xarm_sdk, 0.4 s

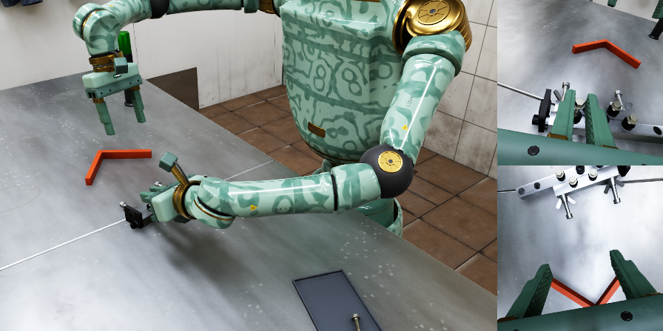R 578 -171 144, -5 24 -97, 98 17 -1, 70. L 613 -3 61, 16 -92 -35, -99 -17 1, 13. Base. Camera 951 760 613, -52 -68 -51, -79 61 0
right.set_servo_cartesian([577.6, -170.6, 144.0, -179.3, -14.0, 99.8])
right.set_gripper_position(543)
left.set_servo_cartesian([613.4, -3.5, 61.5, 178.8, -69.5, -79.1])
left.set_gripper_position(104)
base.move(0.0, 0.0, 0.0)

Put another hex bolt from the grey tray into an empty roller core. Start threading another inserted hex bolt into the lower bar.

right.set_servo_cartesian([577.7, -170.8, 144.1, -179.3, -14.0, 99.8])
left.set_servo_cartesian([613.5, -3.1, 51.4, 178.7, -69.5, -79.0])
left.set_gripper_position(58)
base.move(0.1, 0.2, 0.0)
